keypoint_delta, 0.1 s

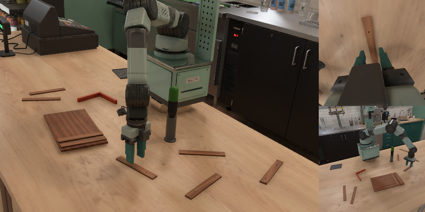R -42 691 1104, 0 100 0, -64 0 -76, 42. Camera 736, 2 41 91, 100 -6 0

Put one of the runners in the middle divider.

R499506500
